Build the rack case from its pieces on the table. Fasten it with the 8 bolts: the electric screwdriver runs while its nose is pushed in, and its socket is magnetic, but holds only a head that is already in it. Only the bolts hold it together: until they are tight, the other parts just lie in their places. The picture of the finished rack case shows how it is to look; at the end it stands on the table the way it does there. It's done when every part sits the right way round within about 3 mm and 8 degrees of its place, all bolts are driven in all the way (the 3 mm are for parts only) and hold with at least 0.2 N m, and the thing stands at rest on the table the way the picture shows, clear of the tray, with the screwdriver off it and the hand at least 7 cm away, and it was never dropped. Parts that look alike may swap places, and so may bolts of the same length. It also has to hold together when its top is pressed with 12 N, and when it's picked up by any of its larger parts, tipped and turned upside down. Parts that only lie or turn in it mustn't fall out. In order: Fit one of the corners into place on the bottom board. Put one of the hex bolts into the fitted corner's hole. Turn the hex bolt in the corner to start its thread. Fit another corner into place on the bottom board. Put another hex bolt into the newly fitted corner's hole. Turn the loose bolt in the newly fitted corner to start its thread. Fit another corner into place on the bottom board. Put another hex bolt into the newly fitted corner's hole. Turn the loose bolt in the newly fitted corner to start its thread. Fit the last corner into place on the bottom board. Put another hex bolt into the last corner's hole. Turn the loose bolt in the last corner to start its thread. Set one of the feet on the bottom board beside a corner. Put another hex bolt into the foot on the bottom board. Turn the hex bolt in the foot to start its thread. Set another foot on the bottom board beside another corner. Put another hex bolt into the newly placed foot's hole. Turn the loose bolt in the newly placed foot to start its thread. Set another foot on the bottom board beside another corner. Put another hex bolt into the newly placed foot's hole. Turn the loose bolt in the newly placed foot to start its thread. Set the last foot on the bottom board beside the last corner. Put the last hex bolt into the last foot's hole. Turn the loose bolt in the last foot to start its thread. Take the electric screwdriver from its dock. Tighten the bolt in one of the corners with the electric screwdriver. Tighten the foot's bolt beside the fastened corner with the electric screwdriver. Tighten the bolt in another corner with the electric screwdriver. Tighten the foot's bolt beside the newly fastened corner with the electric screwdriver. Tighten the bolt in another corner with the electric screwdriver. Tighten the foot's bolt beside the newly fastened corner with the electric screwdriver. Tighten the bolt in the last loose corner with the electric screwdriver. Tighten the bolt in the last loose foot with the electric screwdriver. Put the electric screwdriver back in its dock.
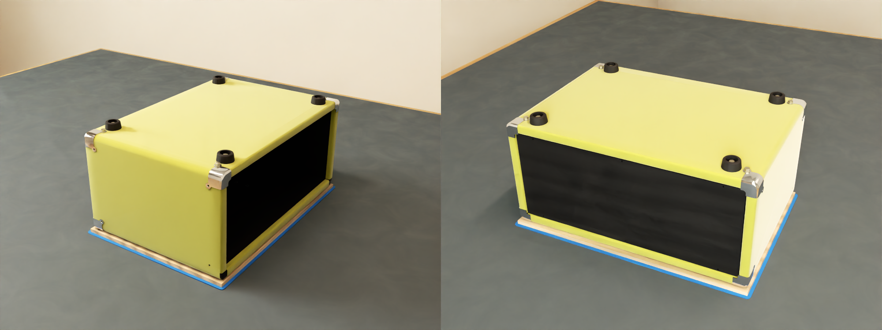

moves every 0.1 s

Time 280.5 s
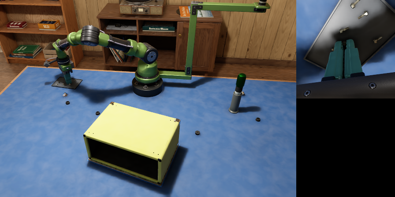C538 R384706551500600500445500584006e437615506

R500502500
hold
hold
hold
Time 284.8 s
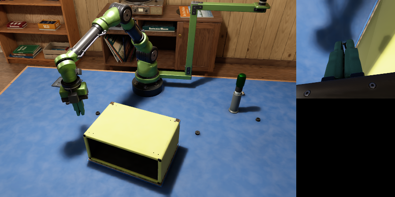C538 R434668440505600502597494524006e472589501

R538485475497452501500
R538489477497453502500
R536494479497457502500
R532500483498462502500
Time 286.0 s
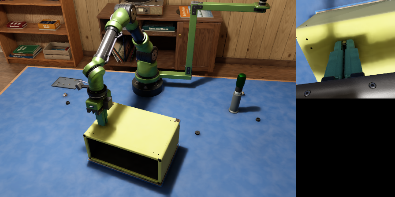C538 R456669427500600500538500593006e477589498

hold
hold
hold
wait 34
R500499500499500497500
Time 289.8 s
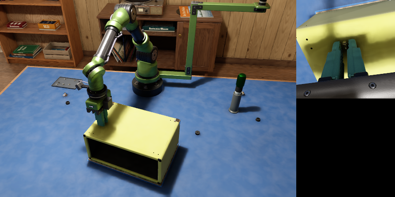C538 R456669427501600500538500593012e477589498

R500497499496500491500
R500496499494500485500
R499497500493499483500
R500498500493499481500
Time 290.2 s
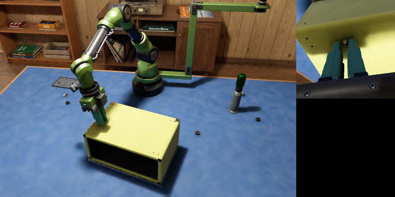C538 R456668427522597491537500593012e472589501

R500498500493500479500
R500498500492500478500
R500499500491500478500
R499499501491500477500
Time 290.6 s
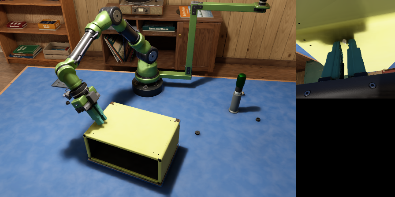C538 R456667427552583479537500593012e462593503

R498498501491500476500
R498498501491500477500e473518502
R498498501491500477500
R498499500491500477500
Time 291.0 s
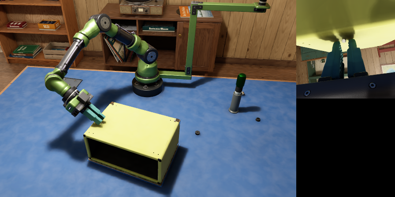C538 R455666427575560471537500593012e450601505

R498500500491500478500
R499499500492499480500
R499499501493499481500
R499501501494500482500
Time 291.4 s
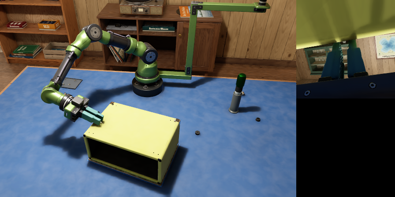C538 R455666428590526465536500593012e439612506

R499503501494500484500
R500503500496500489500
hold
R500502500500500500500
